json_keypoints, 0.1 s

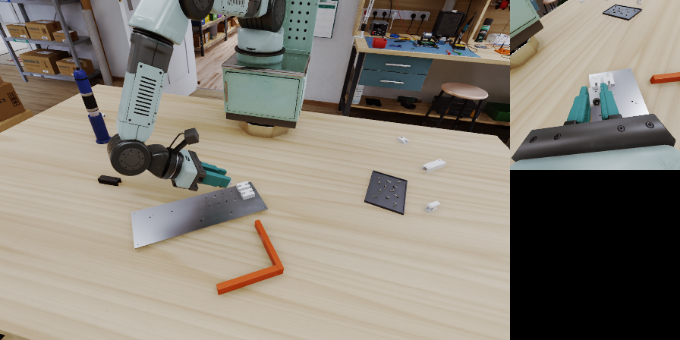R 412 -25 821, -52 66 -54, 79 61 0, 22. Camera 897 161 1247, -77 -16 -61, -23 97 3
{"arm": {"points": [474.2, -105.1, 886.2, 396.0, -38.0, 821.3, 428.9, -12.6, 821.3]}}

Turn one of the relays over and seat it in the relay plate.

{"arm": {"points": [471.4, -103.0, 869.5, 398.6, -30.2, 806.1, 422.3, -12.5, 806.2]}}
